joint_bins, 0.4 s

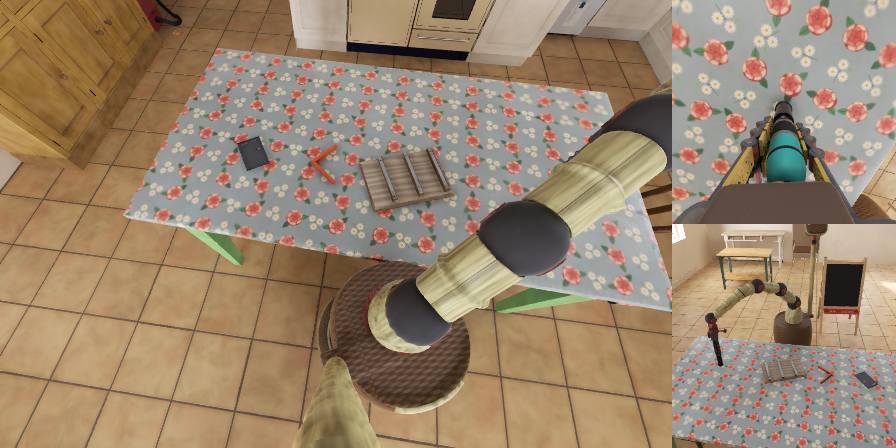R joints 72 42 16 57 0 65 24, 263 -724 913, 0 -1 -100, -100 10 0, 34. Torso joints 154. Base. Camera 31 162 1624, 38 -12 -91, -31 -95 0

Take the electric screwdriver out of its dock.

128 124 121 124 128 143 128 0 128 128 128 128
